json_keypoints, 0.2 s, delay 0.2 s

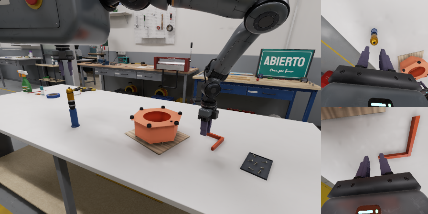R 299 -480 855, 0 -1 -100, 90 -44 0, 30. L 342 290 1084, 0 0 -100, 53 -85 0, 31. Base. Camera -433 -428 1221, 92 21 -33, 23 -97 2
{"right": {"points": [298.8, -478.9, 974.6, 276.6, -468.6, 854.5, 321.4, -490.5, 854.7]}, "left": {"points": [342.4, 290.9, 1203.6, 356.0, 268.8, 1083.7, 328.6, 312.0, 1083.5]}, "base": [0.0, 0.0, 0.000]}

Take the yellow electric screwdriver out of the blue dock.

{"right": {"points": [298.3, -479.0, 964.1, 276.3, -468.6, 844.0, 321.1, -490.5, 844.2]}, "left": {"points": [342.5, 289.8, 1193.3, 356.1, 267.8, 1073.3, 328.8, 311.0, 1073.2]}}
